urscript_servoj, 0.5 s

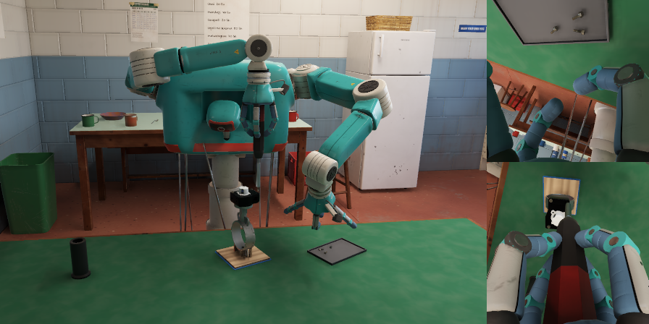R joints 101 14 -64 75 97 -99 98, 410 70 358, 1 2 -100, 97 -25 0, 21, tips 0 -17 123, 18 0 122, 0 18 123, -16 0 123. L joints 80 43 -101 82 -71 84 22, 400 251 98, -46 16 -87, 77 -41 -48, 19, tips 0 16 111, 96 0 109, 0 -16 111, -96 0 108. Torso joints 484. Base. Camera 1522 -62 587, -96 8 -27, 8 100 1
servoj([1.7712, 0.2426, -1.1144, 1.3147, 1.6856, -1.7280, 1.7069]) # right
rq_move(213) # right
set_thumb([0.000, -0.017, 0.123]) # right
set_index([0.018, 0.000, 0.122]) # right
set_middle([0.000, 0.018, 0.123]) # right
set_ring([-0.016, 0.000, 0.123]) # right
servoj([1.4000, 0.7539, -1.7671, 1.4371, -1.2353, 1.4581, 0.3867]) # left
rq_move(217) # left
set_thumb([0.000, 0.016, 0.111]) # left
set_index([0.096, 0.000, 0.109]) # left
set_middle([0.000, -0.016, 0.111]) # left
set_ring([-0.096, 0.000, 0.108]) # left
set_torso([0.484])
set_base([0.000, 0.000, 0.0000])

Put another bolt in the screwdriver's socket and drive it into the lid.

servoj([1.7724, 0.2431, -1.1133, 1.3150, 1.6864, -1.7291, 1.7073]) # right
rq_move(243) # right
set_thumb([-0.001, 0.004, 0.110]) # right
set_index([-0.012, -0.004, 0.102]) # right
set_middle([-0.003, -0.012, 0.103]) # right
set_ring([0.014, -0.004, 0.102]) # right
servoj([1.3851, 0.8162, -1.7710, 1.5925, -1.4216, 1.3226, 0.1636]) # left
